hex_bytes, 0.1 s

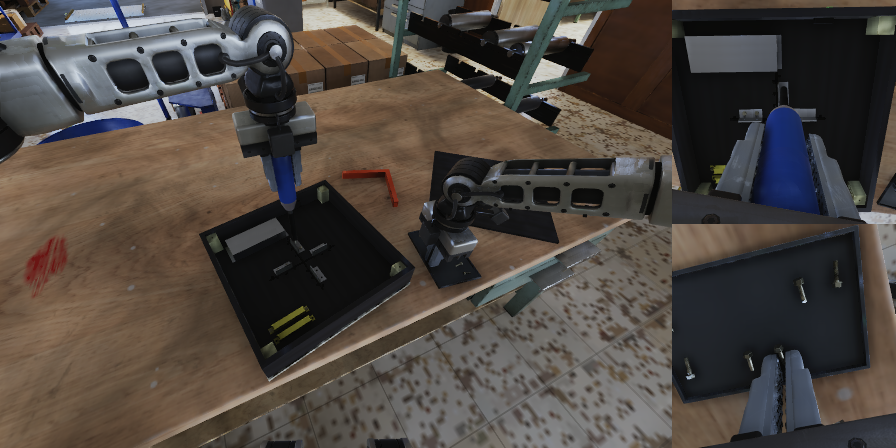R 205 493 343, 0 100 0, 26 0 -97, 5. L -88 313 381, 0 100 0, 94 0 35, 31. Base. Head -1 48. Camera 1268, 0 75 67, 100 0 0

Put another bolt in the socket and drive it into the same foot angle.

800800800800800800EED7FE8007F3800800800FED800800800800800
